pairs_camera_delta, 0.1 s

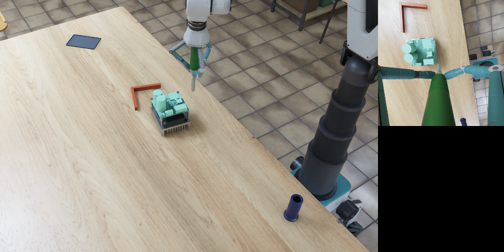R 21 -183 1424, -2 68 74, 98 17 -13, 21, tips 0 -19 165, 12 6 164, -18 6 166. Base. Camera 1141, 1 -69 -72

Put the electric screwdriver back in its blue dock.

position x=+38 y=+41 z=-38 rotation rx=-0.1 ry=+0.4 rz=-0.4 grip=-15 thumb thumb_x=+0 thumb_y=+18 thumb_z=-10 index index_x=-17 index_y=-11 index_z=-15 middle middle_x=+20 middle_y=-13 middle_z=-13 | base forward=+0 left=+0 turn_left=+0.0
